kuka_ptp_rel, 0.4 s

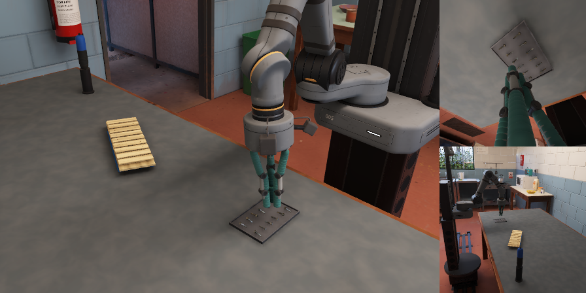R joints 16 -28 20 127 5 38 -19, 486 56 72, -2 13 -99, 16 -98 -13, 10. Torso joints 669. Base. Camera 1069 501 612, -60 -63 -49, -73 68 1

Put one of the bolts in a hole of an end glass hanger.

PTP_REL {A1 0.31, A2 -0.99, A3 4.62, A4 1.51, A5 4.68, A6 -6.84, A7 -1.76}
